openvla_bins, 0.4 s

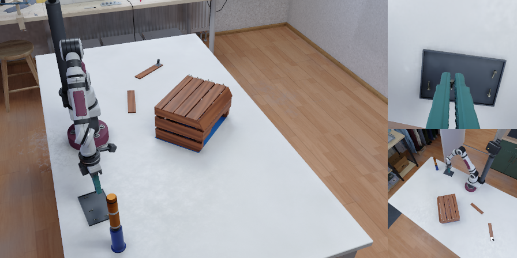R -339 213 1485, 3 78 62, 50 52 -69, 6. Camera 1144, 2 -79 -61

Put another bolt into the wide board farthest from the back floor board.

177 78 146 145 149 105 0
